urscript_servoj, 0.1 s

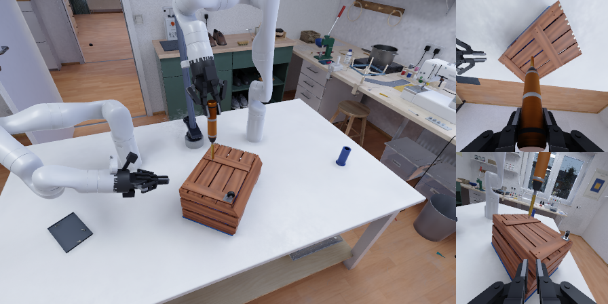R joints -68 73 -72 115 -6 45 120, 415 -215 204, 0 95 -31, 96 8 26, 12. L joints 49 14 -20 77 33 84 102, 384 -17 428, 48 6 -88, -14 99 -1, 31. Camera 1016 -216 807, -71 29 -64, 36 93 3
servoj([-1.1925, 1.2784, -1.2638, 2.0054, -0.0980, 0.7869, 2.0928]) # right
rq_move(219) # right
servoj([0.8533, 0.2391, -0.3566, 1.3361, 0.5710, 1.4598, 1.7782]) # left
rq_move(164) # left

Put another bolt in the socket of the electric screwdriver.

servoj([-1.1148, 1.1130, -1.3740, 2.0775, -0.0049, 0.6679, 2.1499]) # right
rq_move(109) # right
servoj([0.7817, 0.1188, -0.3502, 1.4706, 0.5187, 1.4141, 1.8309]) # left
rq_move(252) # left
